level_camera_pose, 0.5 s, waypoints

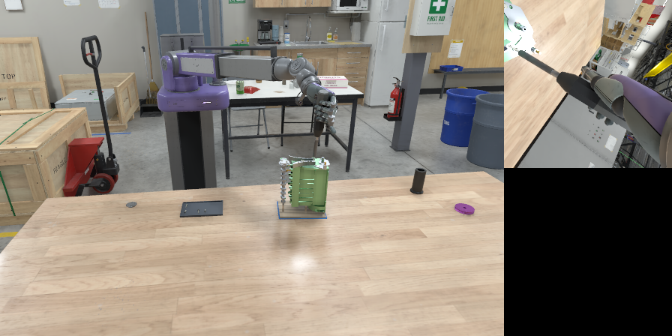R 186 314 987, -39 43 -81, 92 19 -34, 0, tips 65 96 79, 21 44 89, 5 35 82, -11 32 77, -28 41 73. Base. Camera 659, -1 42 91, 100 1 0
R547578497461543419592519466000t500500500i500500500m500500500r500500500l500500500 B500500500

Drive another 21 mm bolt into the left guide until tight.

R546579497461544419592519467000t499500501i500499497m500499495r500499495l500500499
